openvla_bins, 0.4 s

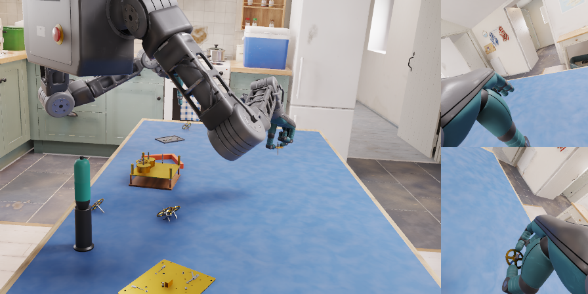R 182 8 1433, -6 96 27, 72 -14 68, 17, tips 17 24 106, 17 67 108, 7 45 65, -10 42 57. L -107 -197 1737, 35 89 30, -77 46 -44, 96, tips 15 12 123, 21 -106 124, 4 -106 125, -13 -107 122. Base. Camera 567, 6 -96 -28

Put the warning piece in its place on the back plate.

119 128 132 129 118 125 35 128 128 128 128 128 128 128 128 128 128 128 128 127 133 127 129 132 127 255 128 128 128 128 128 128 128 128 128 128 128 128 128 128 128
